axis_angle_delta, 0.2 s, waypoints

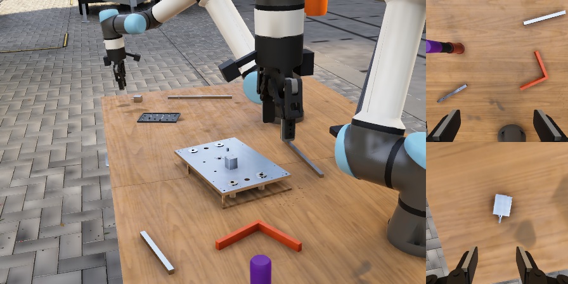R 615 -828 841, -9 1 -100, 22 98 -1, 49. L 429 496 1100, 0 0 -100, 0 -100 0, 85. Camera 708 1236 1393, -21 -90 -38, -97 24 -4

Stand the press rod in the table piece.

right position: -2.0 0.6 -0.4; rotation: -0.30 -0.93 -0.23 7.5
left position: 0.0 0.0 0.0; rotation: -0.97 -0.25 -0.01 0.2
